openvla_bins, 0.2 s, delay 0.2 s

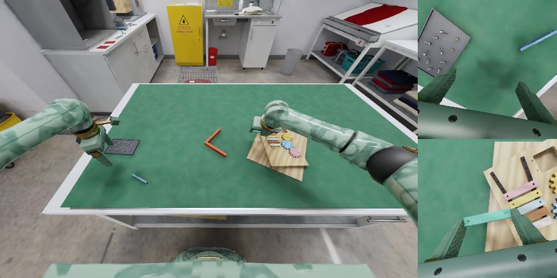R 248 -37 677, 8 23 97, 98 16 -12, 73. L -403 57 564, 0 64 77, 36 71 -60, 97. Base. Head 0 50. Camera 579, 0 -65 -76

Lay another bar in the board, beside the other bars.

149 124 140 149 120 114 145 128 128 128 128 128 128 226 128 128 128 128 128
